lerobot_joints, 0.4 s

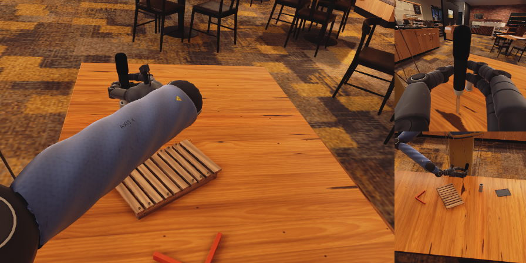R joints 19 60 -40 111 -48 37 121, 549 -159 258, -10 97 -21, 99 10 0, 23, tips 0 -24 177, 15 22 178, -15 22 178. Torso joints 864. Base. Camera 275 -962 708, 46 67 -58, 86 -50 10
{"j1.pos": 19.2, "j2.pos": 60.0, "j3.pos": -39.5, "j4.pos": 111.4, "j5.pos": -48.3, "j6.pos": 37.0, "j7.pos": 121.2, "grip.pos": 15, "thumb_x.pos": 0.0, "thumb_y.pos": -23.5, "thumb_z.pos": 176.6, "index_x.pos": 15.2, "index_y.pos": 21.5, "index_z.pos": 178.1, "middle_x.pos": -15.2, "middle_y.pos": 21.8, "middle_z.pos": 177.7, "t1.pos": 864.1, "forward.pos": 0.0, "left.pos": 0.0, "turn_left.pos": 0.0}

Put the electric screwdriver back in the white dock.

{"j1.pos": 21.5, "j2.pos": 50.8, "j3.pos": -40.9, "j4.pos": 108.8, "j5.pos": -47.8, "j6.pos": 35.0, "j7.pos": 122.1, "grip.pos": 5, "thumb_x.pos": 0.0, "thumb_y.pos": -0.5, "thumb_z.pos": 166.9, "index_x.pos": 15.2, "index_y.pos": 1.6, "index_z.pos": 170.1, "middle_x.pos": -15.2, "middle_y.pos": 3.4, "middle_z.pos": 170.8, "t1.pos": 864.3, "forward.pos": 0.0, "left.pos": 0.0, "turn_left.pos": 0.0}
